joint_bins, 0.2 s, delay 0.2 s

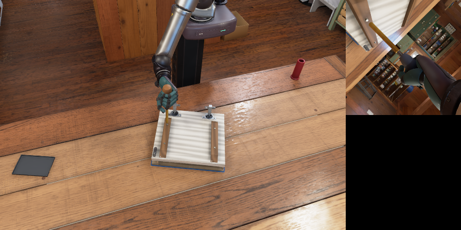R joints 29 54 -20 105 -36 -67 -74, 573 -364 232, 70 -71 -7, 67 69 -27, 0, tips 35 63 103, 20 36 70, 6 35 71, -9 29 71, -21 27 71. Torso joints 745. Base. Camera 1365 -565 1087, -64 21 -74, 30 95 1

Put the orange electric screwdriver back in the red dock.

127 121 127 131 125 131 131 0 128 128 128 128 128 128 128 128 128 128 128 128 128 128 128 128 128 128 128
